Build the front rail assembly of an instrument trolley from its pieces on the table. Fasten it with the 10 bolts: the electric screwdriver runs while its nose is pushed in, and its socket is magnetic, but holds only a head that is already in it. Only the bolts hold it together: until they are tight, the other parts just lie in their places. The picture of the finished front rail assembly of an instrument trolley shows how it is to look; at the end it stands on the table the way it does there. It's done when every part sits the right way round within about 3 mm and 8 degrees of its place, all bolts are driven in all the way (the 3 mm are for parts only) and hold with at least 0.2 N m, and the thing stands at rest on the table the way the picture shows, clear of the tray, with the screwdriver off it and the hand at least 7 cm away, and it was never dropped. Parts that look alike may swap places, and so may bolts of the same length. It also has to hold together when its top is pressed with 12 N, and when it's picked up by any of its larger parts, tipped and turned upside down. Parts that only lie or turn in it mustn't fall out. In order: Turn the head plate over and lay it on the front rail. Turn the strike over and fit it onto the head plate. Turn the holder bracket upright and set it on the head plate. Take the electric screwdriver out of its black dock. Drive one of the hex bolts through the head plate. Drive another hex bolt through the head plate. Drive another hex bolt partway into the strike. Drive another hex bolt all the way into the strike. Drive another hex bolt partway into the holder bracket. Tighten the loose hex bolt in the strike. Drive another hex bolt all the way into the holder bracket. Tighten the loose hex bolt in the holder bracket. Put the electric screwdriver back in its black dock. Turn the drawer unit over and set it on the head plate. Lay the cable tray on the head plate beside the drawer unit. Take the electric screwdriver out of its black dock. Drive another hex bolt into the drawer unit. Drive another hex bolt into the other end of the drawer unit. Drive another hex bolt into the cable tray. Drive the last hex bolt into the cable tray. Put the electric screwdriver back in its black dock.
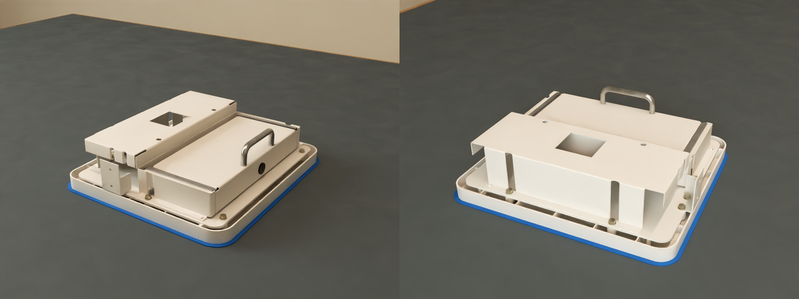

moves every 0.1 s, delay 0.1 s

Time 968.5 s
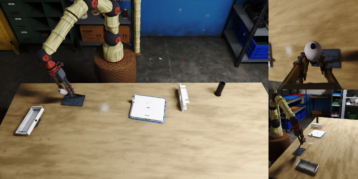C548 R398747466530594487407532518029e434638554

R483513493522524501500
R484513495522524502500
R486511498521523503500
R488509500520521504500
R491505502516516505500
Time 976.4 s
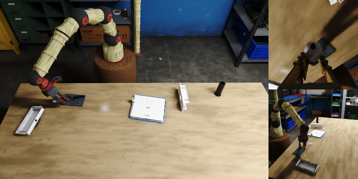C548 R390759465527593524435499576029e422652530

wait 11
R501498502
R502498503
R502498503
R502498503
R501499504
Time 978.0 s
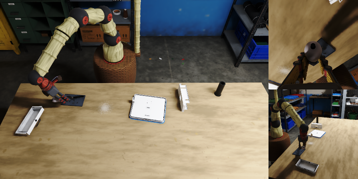C548 R390759465527594523435500576029e422651530

R500499504
hold
R502499502
R503499500
R504499499
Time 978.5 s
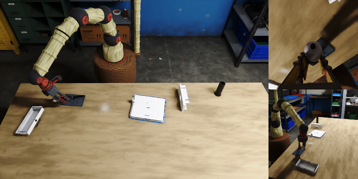C548 R390759466527593523435500576029e422651531

R504499499
R504499498
hold
R502498500
R501498502
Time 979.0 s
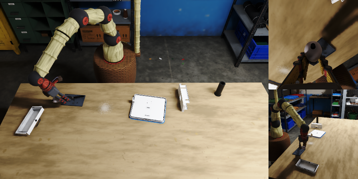C548 R391759465526593525435499576029e422652529

R500498503
R499499504
R499499504
R499499503
hold
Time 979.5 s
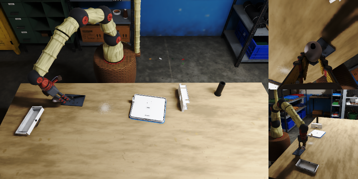C548 R390759466528593523436500577029e422651530

hold
hold
hold
R500498502
R499497501
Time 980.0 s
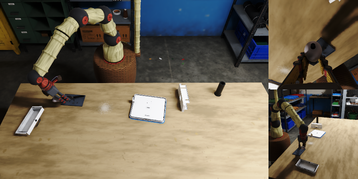C548 R390759466528593523436500577029e422651530

R497495499
R496494498
R496492496
R495491496
R496492497
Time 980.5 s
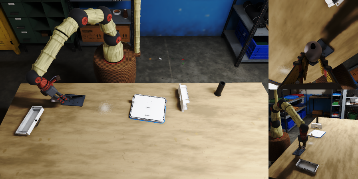C548 R388758465527594523435499576029e421652530

hold
hold
hold
hold
hold
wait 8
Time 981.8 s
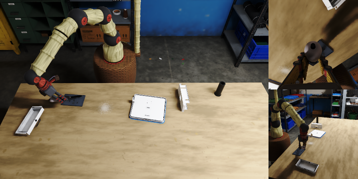C548 R387757464527594523435499576029e421652529

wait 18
R502496501
R506489500499500501500
R513482498498500502500
R528480494497500505500
R542483491496501507500
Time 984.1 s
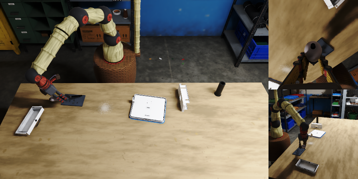C548 R389753463525594522435500576029e423649531

R550484488495501508500
R551484488494500508500
R550485489494500507500
R550485490494501507500
R552486490494501507500
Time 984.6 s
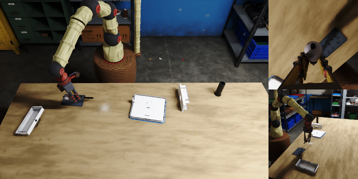C548 R414746457511599513436497577029e441639540

R553486490494500507500
R553486490494500507500
R552486490494501507500
R553487490494501507500
R554487490494500507500
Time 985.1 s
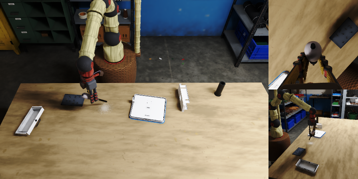C548 R445740451495600500438497578029e457633550

R553488491494500507500
R552488493493501507500e519503504
R551489494494501507500
R551490494494500507500
R551489492494500507500
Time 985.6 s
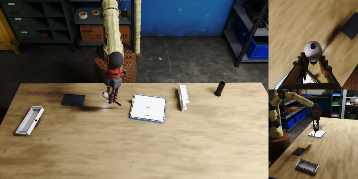C548 R470735447481598490439496579029e466633552

R551489492494500506500
R551489492494500506500
R551491492494500507500
R551493491494500507500
R552494491494500507500
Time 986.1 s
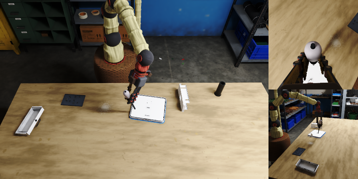C548 R498731442468592479440497580029e478636548

R552493492493501507500
R552493493493500507500
R552493494493500507500
R551495494494500507500
R547499494494500506500
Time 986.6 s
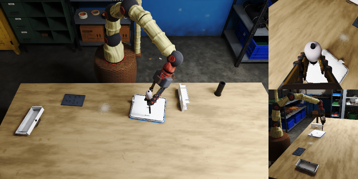C548 R530728437454583468441498581029e500645539

R538503495495500505500
R521510498497500503500
R507515500
R499509501
R498501501
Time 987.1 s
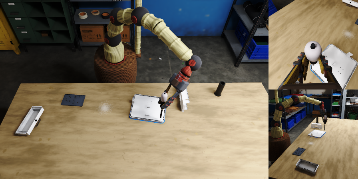C548 R544733435448577464442499581029e509652536

hold
hold
hold
hold
hold
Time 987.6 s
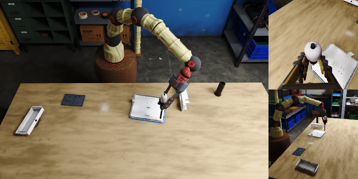C548 R544734435448578464441499581029e509652536

hold
hold
hold
hold
hold
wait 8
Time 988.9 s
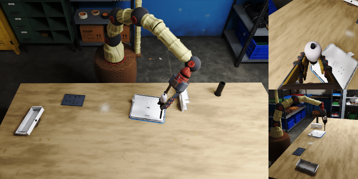C548 R544734435448578464441499581029e509652536

hold
hold
hold
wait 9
R499500502
R500503503
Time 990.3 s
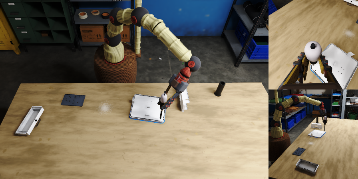C548 R544734435448578464441499581029e509652536

R501504503
R501504503
hold
hold
hold
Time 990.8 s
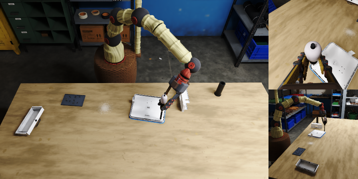C548 R544737436448578464442499581029e510653535

hold
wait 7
R499498501
R499499501
R499500501
R499500501
